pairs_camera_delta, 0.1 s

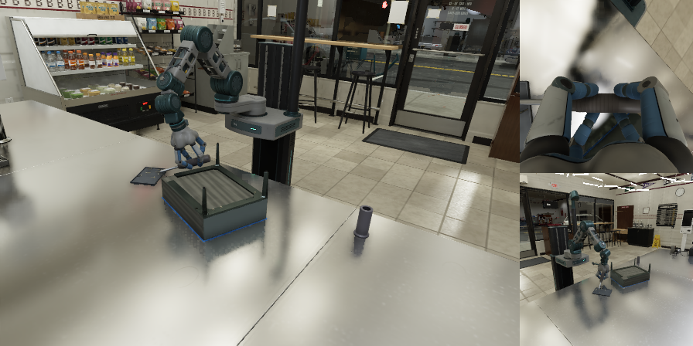R -262 -46 1373, 28 79 55, 71 22 -67, 42, tips 0 -31 156, 31 0 155, 0 30 155, -30 0 155. Base. Camera 1358, 5 -91 -41

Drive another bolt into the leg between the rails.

position x=-5 y=-1 z=+2 rotation rx=+0.0 ry=-0.3 rz=-0.2 grip=-15 thumb thumb_x=+0 thumb_y=+20 thumb_z=-8 index index_x=-32 index_y=+1 index_z=-17 middle middle_x=+3 middle_y=-34 middle_z=-20 ring ring_x=+33 ring_y=+0 ring_z=-19 | base forward=+0 left=+0 turn_left=+0.0
